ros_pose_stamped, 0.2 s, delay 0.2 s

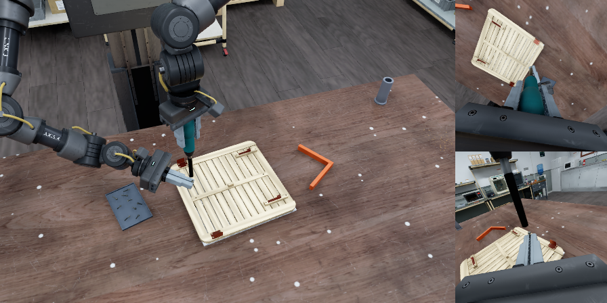R 536 30 154, 56 80 -22, 82 -58 0, 2. L 540 40 333, 0 0 -100, 41 -91 0, 34. Base. Camera 1189 -86 1007, -63 22 -74, 32 95 1
right_pose: {position: {x: 0.5355, y: 0.0300, z: 0.1539}, orientation: {x: -0.693, y: -0.358, z: -0.554, w: 0.290}}
right_gripper: {position: 0.0018}
left_pose: {position: {x: 0.5396, y: 0.0395, z: 0.3331}, orientation: {x: 0.978, y: 0.209, z: -0.001, w: 0.001}}
left_gripper: {position: 0.0344}
base: {forward: 0.0000, left: 0.0000, turn_left: 0.000}

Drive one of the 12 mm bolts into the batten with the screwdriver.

right_pose: {position: {x: 0.5354, y: 0.0300, z: 0.1540}, orientation: {x: -0.693, y: -0.358, z: -0.554, w: 0.290}}
right_gripper: {position: 0.0028}
left_pose: {position: {x: 0.5429, y: 0.0384, z: 0.3216}, orientation: {x: 0.978, y: 0.209, z: -0.001, w: 0.001}}
left_gripper: {position: 0.0004}
